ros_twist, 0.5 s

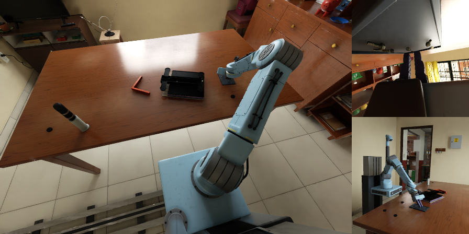R 662 -371 24, 63 -32 -71, 46 89 0, 8. Base. Camera 8 168 649, 52 -13 -84, -24 -97 0

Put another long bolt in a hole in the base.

twist: {linear: {x: 0.003, y: -0.002, z: -0.007}, angular: {x: 0.00, y: 0.00, z: 0.00}}
gripper: {position: 0.009}
cmd_vel: {linear: {x: 0.000, y: 0.000}, angular: {z: 0.000}}
